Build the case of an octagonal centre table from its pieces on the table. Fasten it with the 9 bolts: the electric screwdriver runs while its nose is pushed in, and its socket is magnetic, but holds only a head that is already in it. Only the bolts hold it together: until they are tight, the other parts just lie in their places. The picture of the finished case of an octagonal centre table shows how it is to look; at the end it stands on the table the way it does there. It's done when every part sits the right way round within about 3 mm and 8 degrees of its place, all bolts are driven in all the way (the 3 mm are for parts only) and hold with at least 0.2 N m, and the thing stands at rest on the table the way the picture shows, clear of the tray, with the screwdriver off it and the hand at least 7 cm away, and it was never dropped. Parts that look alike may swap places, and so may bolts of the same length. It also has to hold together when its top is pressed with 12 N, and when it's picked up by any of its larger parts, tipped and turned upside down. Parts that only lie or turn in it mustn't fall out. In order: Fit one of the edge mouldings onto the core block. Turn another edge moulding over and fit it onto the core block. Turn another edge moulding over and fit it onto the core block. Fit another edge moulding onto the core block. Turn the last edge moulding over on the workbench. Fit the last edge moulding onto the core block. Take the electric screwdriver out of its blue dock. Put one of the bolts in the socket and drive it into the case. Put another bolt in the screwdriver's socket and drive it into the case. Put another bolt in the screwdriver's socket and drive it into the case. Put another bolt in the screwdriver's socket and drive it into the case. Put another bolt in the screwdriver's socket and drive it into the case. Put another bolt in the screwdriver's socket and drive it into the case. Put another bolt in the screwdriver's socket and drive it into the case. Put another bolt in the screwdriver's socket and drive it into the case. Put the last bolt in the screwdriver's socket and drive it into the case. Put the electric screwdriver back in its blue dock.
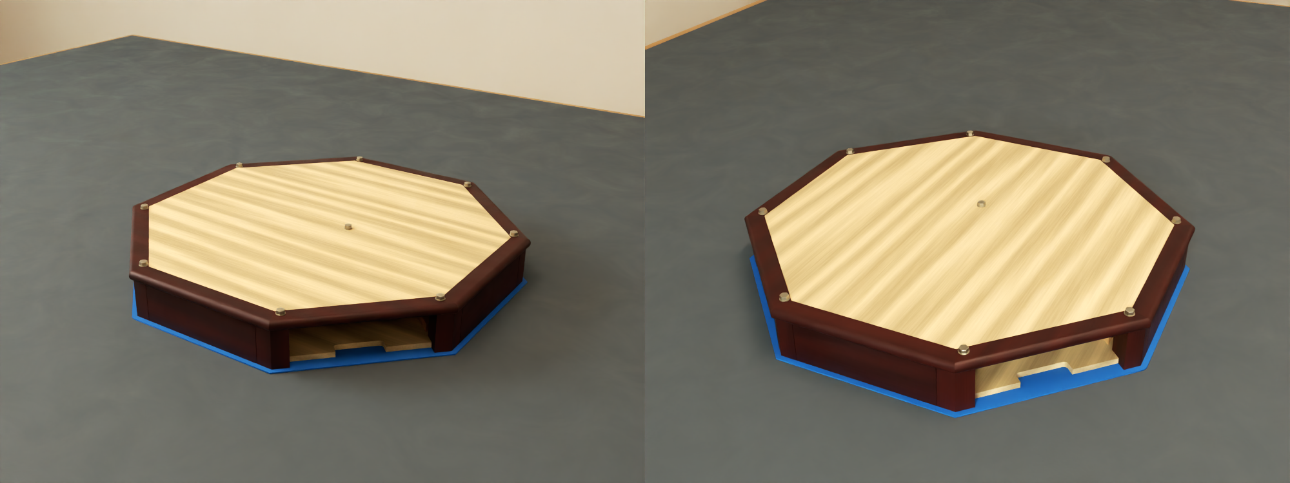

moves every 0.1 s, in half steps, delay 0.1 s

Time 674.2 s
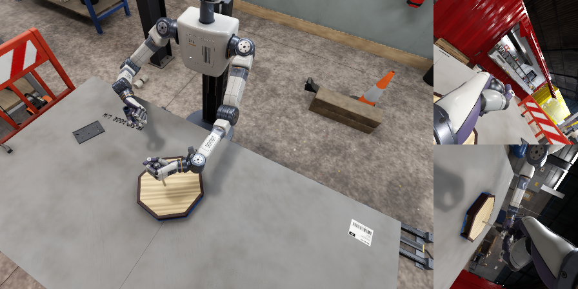C557 R411717409488528405599499487000t518538606i520551608m507545563r490543556l478542551e376730530 L430707356408496539538516591000t536436603i519465572m505467572r491471569l479472567e522720432

R508498498492502502500
hold
Lt498490494
hold
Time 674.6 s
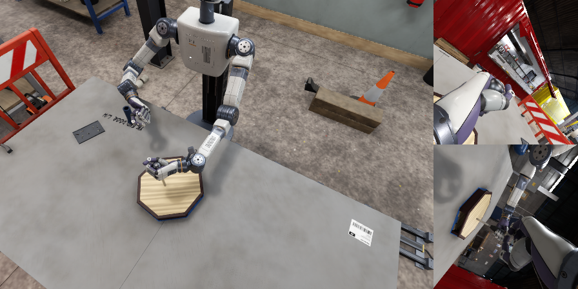C557 R414716409487519403599500486000t518538606i520551608m507545563r490543556l478542551e379732532 L430707356408496539538516591000t536436603i520465572m505467572r491471569l479472567e522720432

R501502498
hold
hold
hold
hold
Lt497490493
hold
hold
hold
hold
hold
hold
hold
hold
hold
hold
Lt497491495
hold
Li501492482m500489483
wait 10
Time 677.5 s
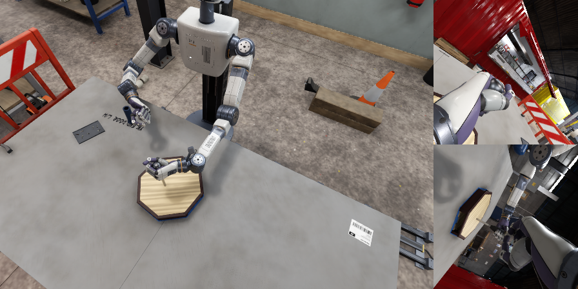C557 R414716409487519403599500486000t518538606i520551608m507545563r490543556l478542551e379732531 L430707356408496539538516591000t536436603i519465572m506467572r491471569l479472567e522719432

hold
hold
Lt498490494
hold
Li502492482
hold
hold
Lt497490493
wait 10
Lt497491495
Lm499489482
hold
hold
hold
hold
hold
Ll498488480
Li501492482
hold
hold
Lr498489481
hold
Lt497490494m500489482
hold
hold
hold
hold
Ll499487479
hold
hold
hold
hold
Lt498490493i502492482
Lr499489482
hold
hold
hold
hold
hold
Ll498488479
hold
hold
L501502498e506498499
L503486499t497491494
L504464508502502501500
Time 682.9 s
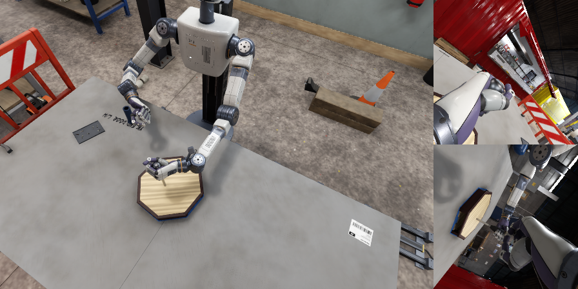C557 R414716409487519403599500486000t518538606i520551608m507545563r490543556l478542551e379732531 L430707356408496539538516591000t537435602i520465572m505467572r491471569l479472567e522719432

L508434520501506503500
L511414538500510500500t497491495
L514412555499514497500
L515416565501516498500m500489483l499487479e552504494
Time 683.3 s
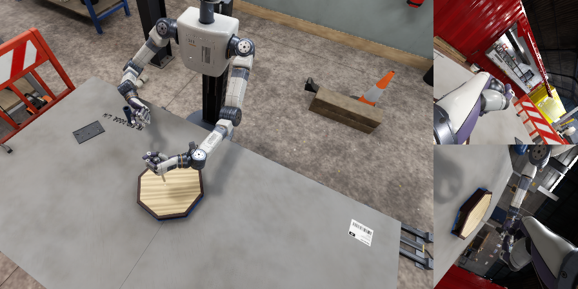C557 R414716409487519403599500486000t518538606i520551608m507545563r490543556l478542551e379732532 L431697360409495542541515590000t536435602i520465572m505467572r491471569l479472567e526720431

L516422570500516500500
L519422573500516500500
L521422574500516500500
L520424571500514500500
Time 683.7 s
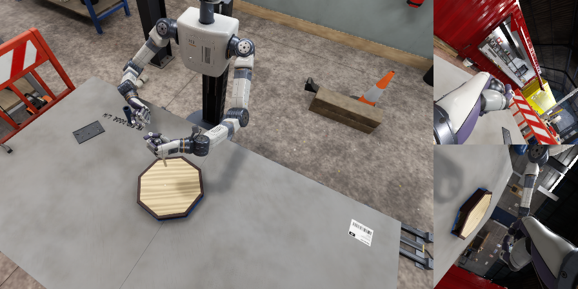C557 R414716409487519403599500487000t518538606i520551608m507545563r490543556l478542551e379732531 L435681374414495551550515585000t536436602i520465572m506467572r491471569l479472567e536721430

L518430567500514500500e535484490
L517438559498514499500
L514450548498512499500
L510468533
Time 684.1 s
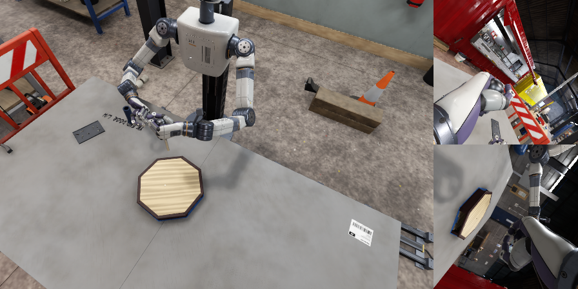C557 R414716409487519403599500486000t518538606i520551608m507545563r490543556l478542551e379732532 L439668387419494559557514581000t536436602i520465572m506467572r491471569l479472567e543719429

L505484515500504500500
hold
hold
hold
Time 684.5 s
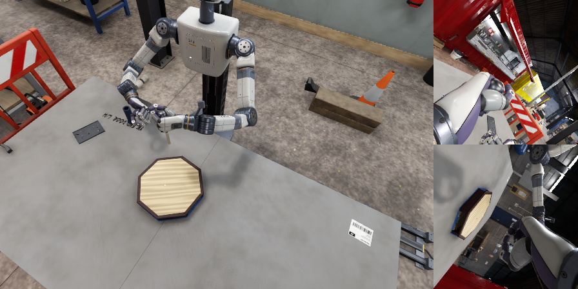C557 R414716409487519403599500486000t518538606i520551608m507545563r490543556l478542551e379732532 L440664392421494561560514579000t536436602i520465572m506467572r491471569l479472567e544718428

L500498500498500499500
Ll498488479
hold
hold
hold
hold
hold
hold
Ll499487479
hold
hold
hold
hold
hold
hold
hold
hold
Lt498491494i501491483
hold
hold
hold
hold
hold
hold
hold
hold
Lt497491495
hold
hold
Ll498488479
hold
hold
Li502492482
hold
hold
Lt497490494l499487479
hold
hold
hold
Lm499489483
hold
hold
hold
hold
Lt498490493
hold
Lm500489483
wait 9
Lt497491494
hold
hold
hold
Ll498488479
hold
hold
Lm500489483
hold
hold
Ll499487479
hold
Li502492483
L494490506
L487476513498498499500
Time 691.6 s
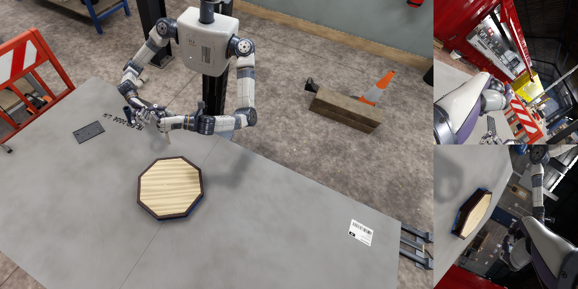C557 R414716409487519403599500486000t518538606i520551608m507545563r490543556l478542551e379732532 L440664391421494561560514579000t536435602i520465572m505467572r491471569l479472567e544718428

L469466525498494499500
L449464538498492499500
L429472549498490499500
L418484556498490499500
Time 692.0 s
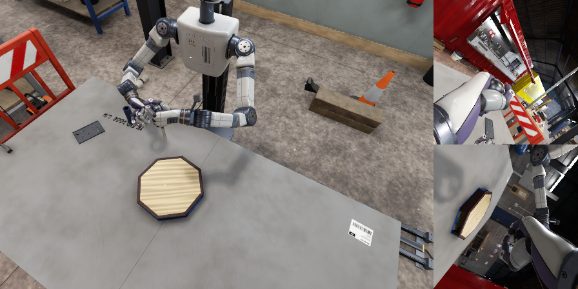C557 R414716409487519403599500486000t518538606i520551608m507545563r490543556l478542551e379732532 L434658395420494559558515580000t536435602i520465572m505467572r491471569l479472567e542715427

L413494556499488497500
L413496556499488497500
L415498557498490499500
L413500556498490499500
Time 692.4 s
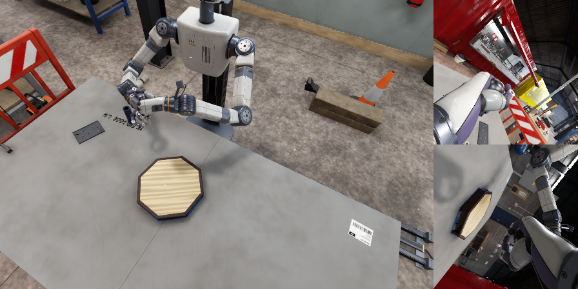C557 R414716409487519403599500486000t518538606i520551608m507545563r490543556l478542551e379732532 L417656406415495553552514584000t536435602i520465572m505467572r491471569l479472567e535713426

L417512551498490499500
L427528543498488499500
L449542531499490497500
L474540519
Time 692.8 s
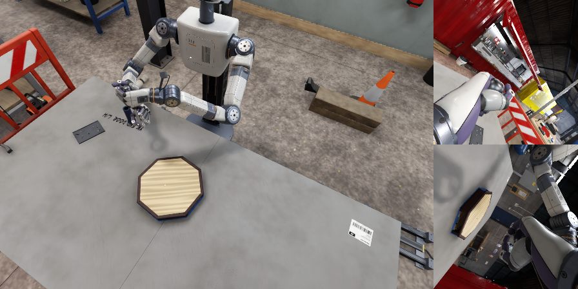C557 R414716409487519403599500486000t518538606i520551608m507545563r490543556l478542551e379732532 L401659416412495548547515587000t536435602i520465572m505467572r491471569l479472567e521716431

L493528507
L499514502
R500498500
hold
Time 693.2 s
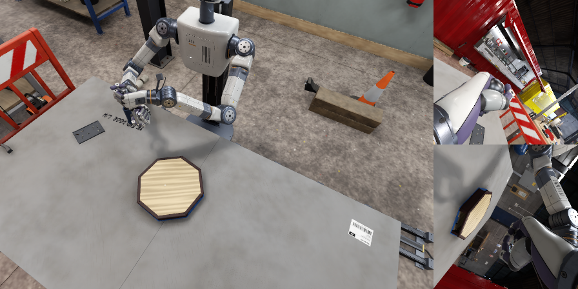C557 R414716409487519403599500486000t518538606i520551608m507545563r490543556l478542551e379732532 L397665418411495546544515588000t536435602i520465572m505467572r491471569l479472567e518721435

hold
hold
hold
hold
hold
hold
hold
hold
hold
Ll498488479
hold
hold
hold
hold
hold
hold
hold
Ll499487479
hold
hold
hold
hold
Lt498491495
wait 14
Lr499488483
Ll498488479
hold
Lt497491494
hold
hold
hold
hold
Ll499487479
hold
hold
hold
hold
hold
hold
hold
hold
hold
hold
hold
hold
R502496501500498500500
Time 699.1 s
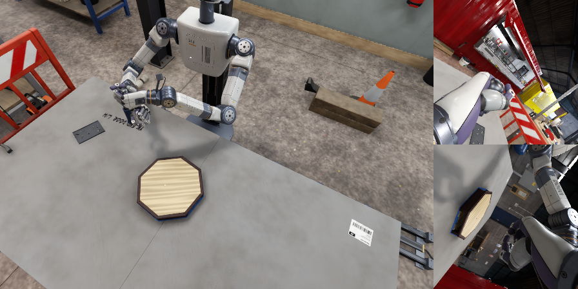C557 R414716409487519403599500486000t518538606i520551608m507545563r490543556l478542551e379732531 L397665418411495546544515588000t536435602i520465572m505467572r491471569l479472567e518721435

R502494501 Lr498489482
R500494500500498500500
R500494500
hold
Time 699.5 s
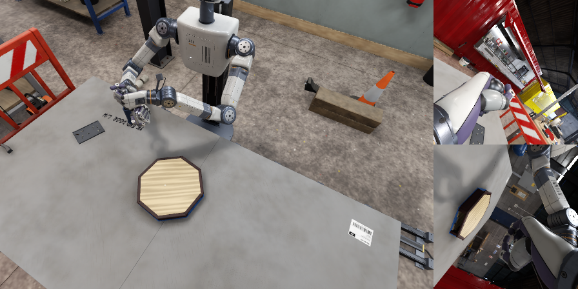C557 R414715409488519403599500488000t518538606i520551608m507545563r490543556l478542551e378732531 L397665418411495546544515588000t536435602i520465572m505467572r491471569l479472567e518721435

R500496500i500497498
Ll498488479
R503498499 Li501492482
hold
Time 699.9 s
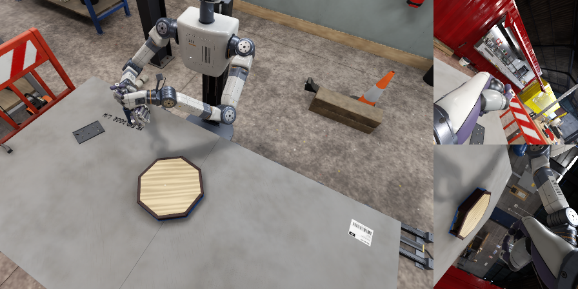C557 R414715409488519403599500488000t518538606i519551608m507545563r490543556l478542551e378731531 L397665418411495546544515588000t536435602i520465572m505467572r491471569l479472567e518721435

R503498502
R502498504
R499498504
R496498502 Ll499487479
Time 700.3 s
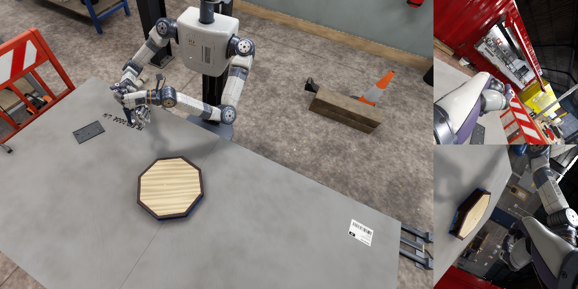C557 R414715409488519403599500488000t518538606i519551608m507545563r490543556l478542551e378731531 L397665418411496546544515588000t536435602i519465572m505467572r491471569l479472567e518721435

R496500499500498500500
R497500498500494500500
R499500494500492500500 Li502492482
R501500496500490500500 Lr499488483
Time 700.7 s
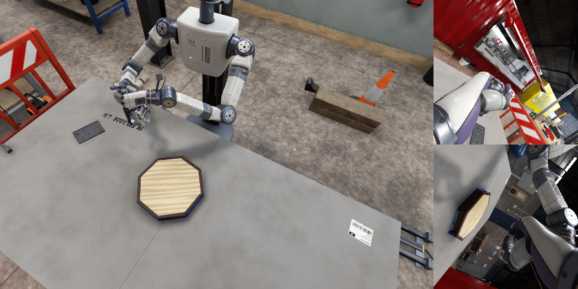C557 R414714409490519402600499490000t518538606i519551608m507545563r490543556l478542551e378731531 L397665418411495546544515588000t536435602i519465572m505467572r491471569l479472567e518721435

R504498498500490500500
R504498501500492500500 L502498501
R505498503
R501500506500504500500
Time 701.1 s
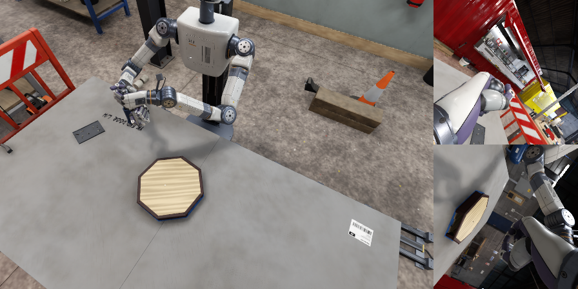C557 R414714408496519402600500496000t518538606i519551608m507545563r490543556l478542551e378730529 L397665418411496546545515588000t536435602i519465572m505467572r491471569l479472567e518721434

R498500506500512500500
R496500502500518500500
R497500501500518500500
R499500497500518500500e505504503
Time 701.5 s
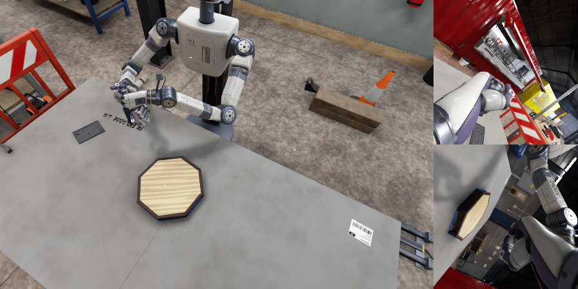C557 R414714409488519403599499488000t518538606i519551608m507545563r490543556l478542551e377731531 L397665418411495546544515588000t536435602i519465572m505467572r491471569l479472567e518721435

R501500496500514500500
R502498497
R503498499500498500500
R502500501500488500500
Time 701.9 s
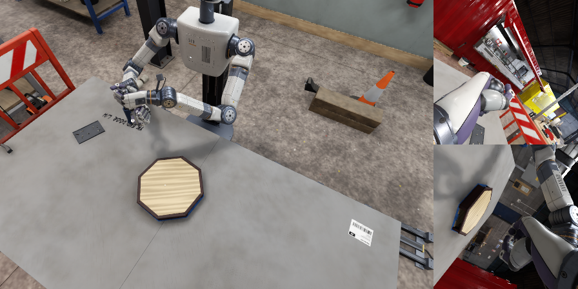C557 R414714408481519404598499480000t518538606i519551608m507545563r490543556l478542551e379732531 L397665418411495546545515588000t536435602i519465572m505467572r491471569l479472567e518721435

R498500503500484500500 Li502492483
R496502502
R499504502
R500504500
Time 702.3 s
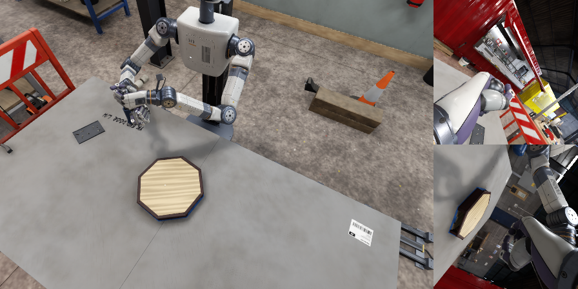C557 R414714409488519403599499488000t518538606i519551608m507545563r490543556l478542551e376729531 L397665418411495546545515588000t536435602i520465572m505467572r491471569l479472567e518721435

hold
hold
hold
Lr499489482
hold
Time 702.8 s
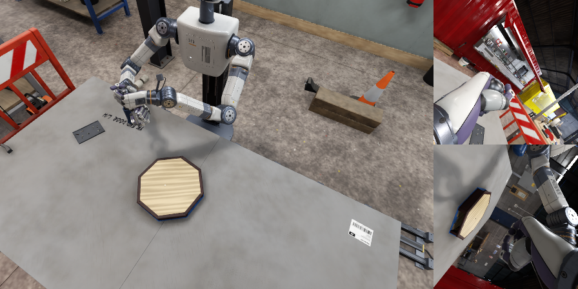C557 R414715409488519403599499488000t518538606i519551608m507545563r490543556l478542551e376729531 L397665418411495546544515588000t536435602i520465572m505467572r491471569l479472567e518721435

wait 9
Ri501496497
hold
hold
hold
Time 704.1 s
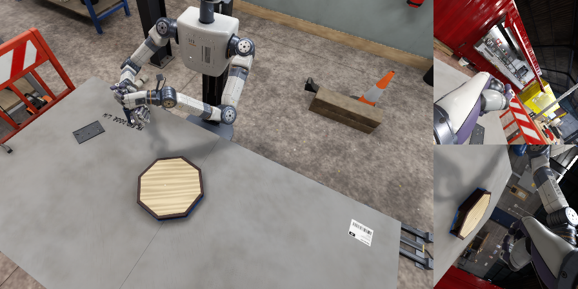C557 R414715409488519403599499488000t518538606i520551608m507545563r490543556l478542551e376729531 L397665418411495546544515588000t536435602i520465572m505467572r491471569l479472567e518721435

Rt500504498 Ll498488479
Ri500496498
hold
hold
hold
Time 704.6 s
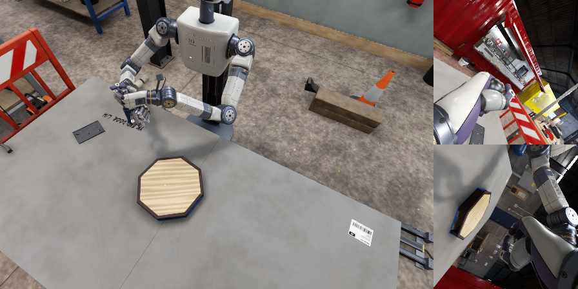C557 R414715409488519403599499488000t518538606i519551608m507545563r490543556l478542551e376729531 L397665418411495546544515588000t536435602i520465572m505467572r491471569l479472567e518721435

hold
hold
Ll499487479
hold
hold
hold
hold
Lr498489482
hold
hold
hold
hold
hold
hold
hold
hold
hold
hold
hold
Lr499488483
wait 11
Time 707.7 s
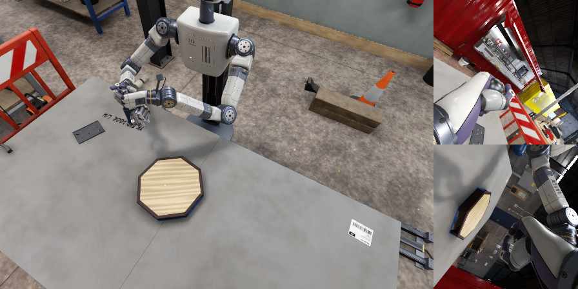C557 R414715409488519403599499488000t518538606i519551608m507545563r490543556l478542551e376729531 L397665418411495546544515588000t536435602i520465572m505467572r491471569l479472567e518721435

Ll498488479
hold
hold
hold
hold
Li502492482r499489482
hold
hold
Ll499487479
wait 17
Rt500504497
hold
Lr498489482
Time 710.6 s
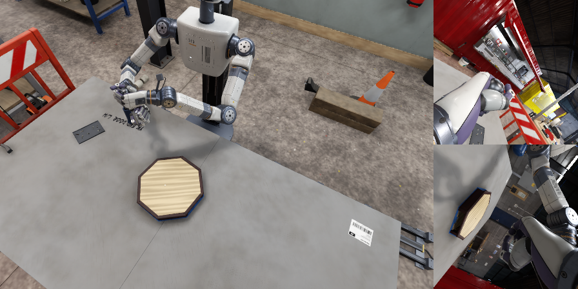C557 R414715409488519403599499488000t518538606i519551608m507545563r490543556l478542551e376729531 L397665418411495546544515588000t536435602i520465572m505467572r491471569l479472567e518721435

Rt500504498
Ri501496497
Lt497491495
hold
Li502492483
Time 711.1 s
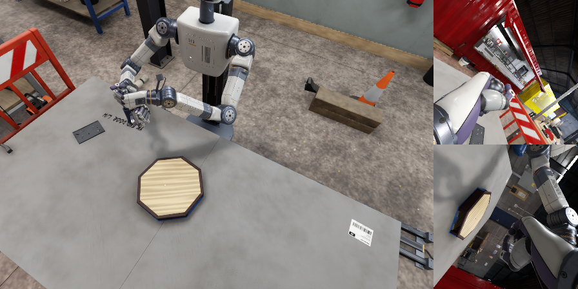C557 R414715409488519403599499488000t517538606i519551608m507545563r490543556l478542551e376729531 L397665418411495546544515588000t536435602i520465572m505467572r491471569l479472567e518721435

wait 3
Ll498488479
hold
hold
Lr499488483
hold
Lt497490494
hold
Ll499487479
hold
hold
Rt500502499i500498499
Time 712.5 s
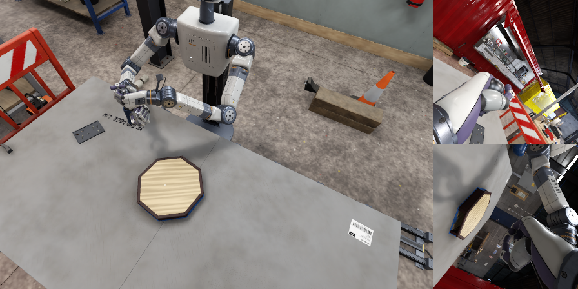C557 R414715409488519403599499488000t517538606i519551608m507545563r490543556l478542551e376729531 L397665418411495546545515588000t536435603i520465572m505467572r491471569l479472567e518721435

Rt501500500i500499500 Lt497490493
Rt500498500i500502500
Rt500495500i500504500
Rt500493501i499511500m500500502r500499502l500499501
